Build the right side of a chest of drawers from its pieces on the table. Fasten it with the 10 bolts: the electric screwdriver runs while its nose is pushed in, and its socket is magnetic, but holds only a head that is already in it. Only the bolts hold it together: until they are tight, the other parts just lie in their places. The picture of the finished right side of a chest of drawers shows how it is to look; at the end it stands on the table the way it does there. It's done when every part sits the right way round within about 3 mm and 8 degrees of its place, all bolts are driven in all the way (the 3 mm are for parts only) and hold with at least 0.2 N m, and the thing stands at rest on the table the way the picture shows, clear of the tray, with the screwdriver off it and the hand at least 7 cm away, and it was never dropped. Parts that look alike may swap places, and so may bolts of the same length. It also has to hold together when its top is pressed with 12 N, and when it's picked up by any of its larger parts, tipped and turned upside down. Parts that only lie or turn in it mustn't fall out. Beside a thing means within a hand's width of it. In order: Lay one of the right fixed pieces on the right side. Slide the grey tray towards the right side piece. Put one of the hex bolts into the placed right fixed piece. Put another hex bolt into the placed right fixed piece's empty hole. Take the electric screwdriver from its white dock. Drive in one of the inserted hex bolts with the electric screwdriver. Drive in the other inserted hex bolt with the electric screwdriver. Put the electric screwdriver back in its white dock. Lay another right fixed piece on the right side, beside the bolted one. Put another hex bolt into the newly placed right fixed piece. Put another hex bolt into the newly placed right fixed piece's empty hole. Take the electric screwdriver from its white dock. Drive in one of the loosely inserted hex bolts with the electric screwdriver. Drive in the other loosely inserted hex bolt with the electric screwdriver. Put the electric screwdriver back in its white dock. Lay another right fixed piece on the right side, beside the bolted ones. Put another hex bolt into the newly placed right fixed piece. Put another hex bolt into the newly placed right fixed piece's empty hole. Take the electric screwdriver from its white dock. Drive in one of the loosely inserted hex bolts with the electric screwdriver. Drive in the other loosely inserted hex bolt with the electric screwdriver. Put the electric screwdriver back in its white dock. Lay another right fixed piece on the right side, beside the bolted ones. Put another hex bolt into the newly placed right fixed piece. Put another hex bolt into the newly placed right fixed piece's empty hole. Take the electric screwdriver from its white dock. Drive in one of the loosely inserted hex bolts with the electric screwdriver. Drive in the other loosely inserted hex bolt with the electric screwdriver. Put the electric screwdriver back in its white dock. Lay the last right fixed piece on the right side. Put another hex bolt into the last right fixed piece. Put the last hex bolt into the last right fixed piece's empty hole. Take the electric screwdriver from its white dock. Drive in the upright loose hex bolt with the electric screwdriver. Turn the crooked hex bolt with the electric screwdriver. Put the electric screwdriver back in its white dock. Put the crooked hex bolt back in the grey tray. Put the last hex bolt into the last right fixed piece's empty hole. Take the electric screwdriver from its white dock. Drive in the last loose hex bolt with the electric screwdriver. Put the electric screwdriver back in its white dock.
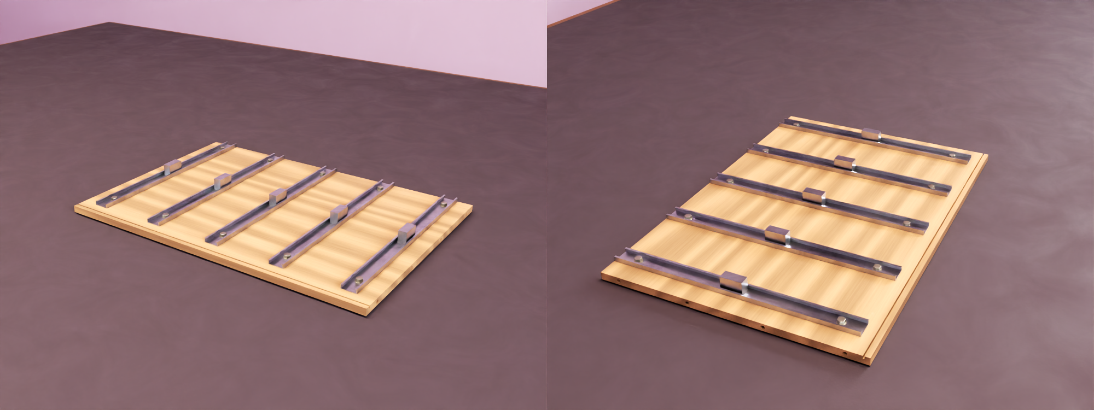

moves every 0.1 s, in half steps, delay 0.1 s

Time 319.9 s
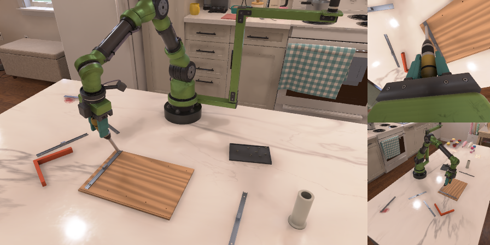C533 R433621426491599513575515436034e477538480

R558470443491474502500
R574476432489468502500
R583478430488468499500
R587478431488468499500
R590476434488468499500
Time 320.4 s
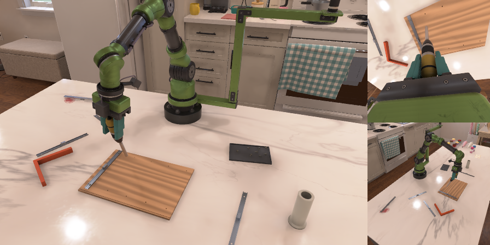C533 R449614411488599503588512454034e482537480

R593476439488468499500
R595478441488468499500
R596478443488468499500
R596478447488470497500
R597476452490470498500
